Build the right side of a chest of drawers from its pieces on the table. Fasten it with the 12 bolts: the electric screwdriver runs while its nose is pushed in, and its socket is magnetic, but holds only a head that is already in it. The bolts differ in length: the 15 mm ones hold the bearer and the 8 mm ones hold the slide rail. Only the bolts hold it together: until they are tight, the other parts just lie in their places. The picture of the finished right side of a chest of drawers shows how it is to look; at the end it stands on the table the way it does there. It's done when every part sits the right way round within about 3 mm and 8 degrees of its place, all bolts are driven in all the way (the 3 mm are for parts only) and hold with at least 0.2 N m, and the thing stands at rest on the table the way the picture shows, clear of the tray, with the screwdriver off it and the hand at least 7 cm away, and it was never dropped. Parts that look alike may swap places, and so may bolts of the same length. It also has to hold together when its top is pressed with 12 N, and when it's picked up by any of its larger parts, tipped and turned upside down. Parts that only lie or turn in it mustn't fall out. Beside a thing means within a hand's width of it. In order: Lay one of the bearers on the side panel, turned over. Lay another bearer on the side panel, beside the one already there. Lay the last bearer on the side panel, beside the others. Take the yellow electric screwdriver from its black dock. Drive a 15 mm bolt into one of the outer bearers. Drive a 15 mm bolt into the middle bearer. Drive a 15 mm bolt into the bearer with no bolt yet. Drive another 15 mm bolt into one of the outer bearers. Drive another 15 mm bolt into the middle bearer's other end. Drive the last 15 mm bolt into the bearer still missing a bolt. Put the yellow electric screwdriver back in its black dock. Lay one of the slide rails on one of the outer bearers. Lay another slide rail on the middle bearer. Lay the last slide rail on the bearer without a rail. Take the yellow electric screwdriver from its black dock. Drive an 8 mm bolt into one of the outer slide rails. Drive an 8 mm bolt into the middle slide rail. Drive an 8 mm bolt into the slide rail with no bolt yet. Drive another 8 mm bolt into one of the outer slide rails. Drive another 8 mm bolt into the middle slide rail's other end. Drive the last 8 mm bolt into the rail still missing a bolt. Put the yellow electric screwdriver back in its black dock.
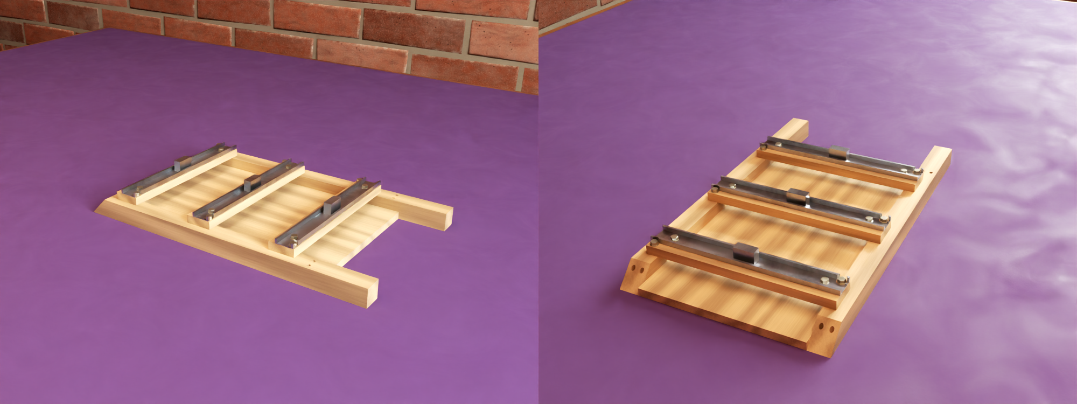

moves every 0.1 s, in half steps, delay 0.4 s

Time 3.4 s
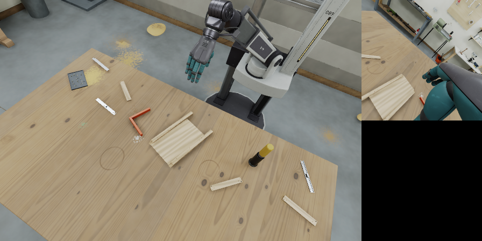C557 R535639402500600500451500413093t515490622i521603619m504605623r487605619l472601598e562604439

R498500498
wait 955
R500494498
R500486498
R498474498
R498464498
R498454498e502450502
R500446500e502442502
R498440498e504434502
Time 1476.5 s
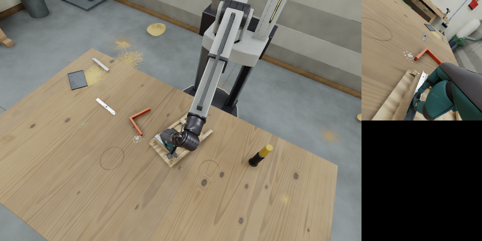C557 R502722358499600501433499574000t515534622i516562622m507532570r492529564l483531556e532667362

Rt502512496
hold
hold
hold
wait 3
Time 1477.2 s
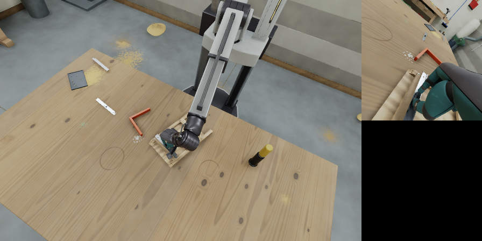C557 R502722358499600501433499574000t515534622i516562622m507532570r492529564l483531556e532667362

hold
hold
Rt502512496
R498500500
R498502494
R495506488500500498500
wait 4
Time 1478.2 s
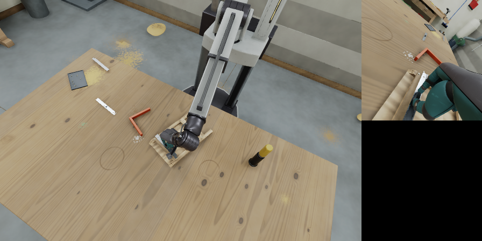C557 R502722357500600501433499574000t516534622i516562622m507532570r492529564l483531556e531668361

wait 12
Rt502513496
hold
hold
hold
hold
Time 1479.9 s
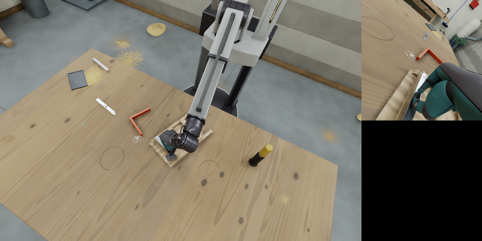C557 R501722356500600501433499574000t516534622i516562622m507532570r492529564l483531556e531668361

Ri501488497
hold
hold
Rt502511495
hold
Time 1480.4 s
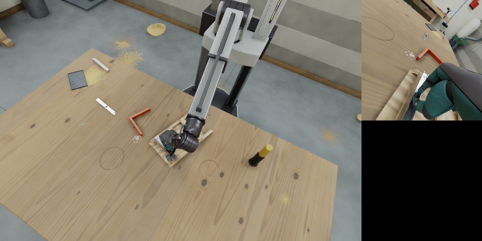C557 R501722356500600501433499574000t516535622i516562622m507532570r492529564l483531556e531668361

Rt501511496
hold
hold
hold
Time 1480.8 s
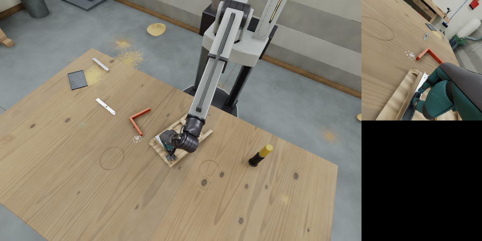C557 R501722356500600501433499574000t517535622i516563622m507532570r492529564l483531556e531668361

hold
hold
hold
hold
Rt500512496
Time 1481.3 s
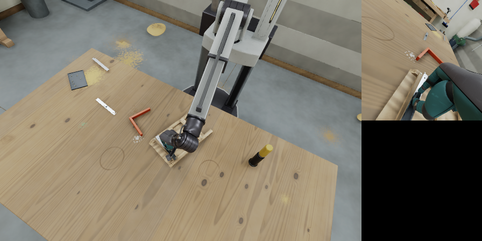C557 R501722356500600501433499574000t517534622i516562622m507532570r492529564l483531556e531668361

hold
hold
hold
hold
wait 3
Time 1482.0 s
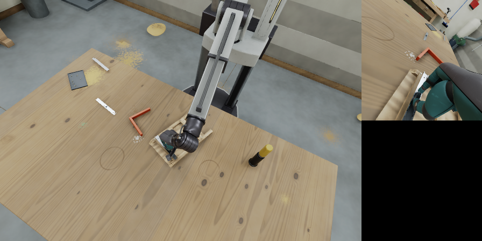C557 R501722356500600501433499574000t516534622i516562622m507532570r492529564l483531556e531668361

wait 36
Rt500511496
hold
hold
Rt501511496
hold
hold
hold
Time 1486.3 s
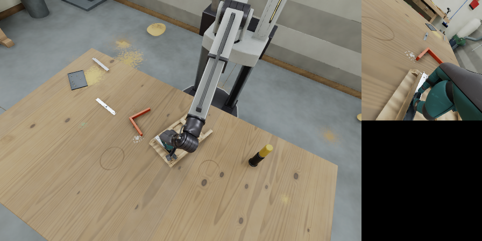C557 R501722356500600501433499574000t515534622i516562622m507532570r492529564l483531556e531668361

hold
Rt502511496
hold
hold
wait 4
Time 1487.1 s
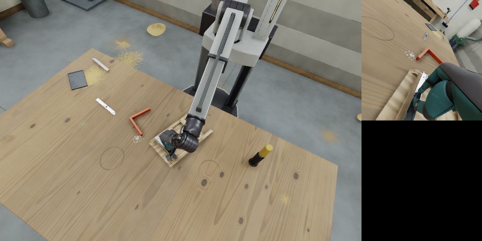C557 R501722356500600501433499574000t515534622i516562622m507532570r492529564l483531556e531668361

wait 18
R498500498500498498500
R498500498500496498500
R498500500
hold
hold
R498502502
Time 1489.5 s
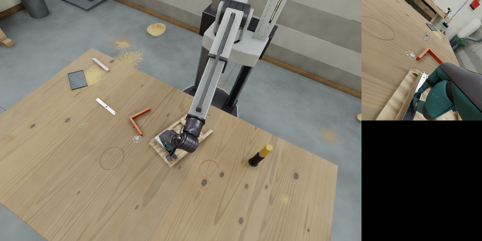C557 R501723356501600501432500573000t515534622i516562622m507532570r492529564l483531556e531668361

R500502502
hold
hold
hold
hold
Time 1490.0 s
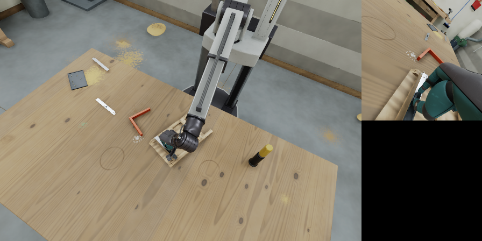C557 R501723356501600501432500573000t515534622i516562622m507532570r492529564l483531556e531668361

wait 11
R498500500
R498500500498500502500
R498502500
R498504500
R498504500
R498504500
R498504500
R498504500
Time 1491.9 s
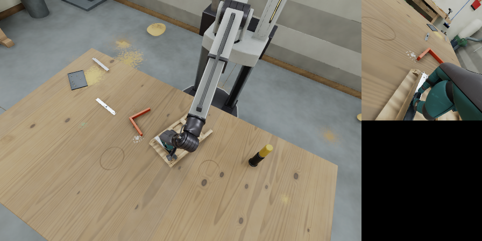C557 R501723356500600500432500573000t515534622i516562622m507532570r492529564l483531556e531668361

R498500500
hold
hold
hold
